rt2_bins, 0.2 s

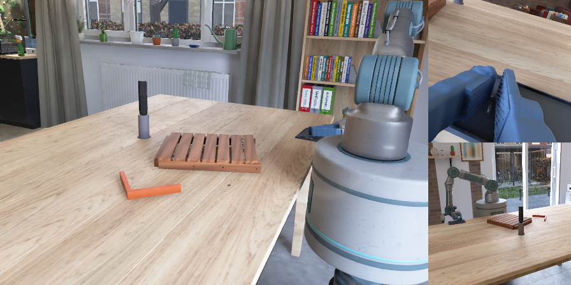R 237 -417 25, 97 16 -17, 16 -99 -6, 6. Base. Camera 66 942 405, 37 -87 -32, -92 -40 3

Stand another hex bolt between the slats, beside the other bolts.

0 128 131 143 127 129 130 233 128 128 128
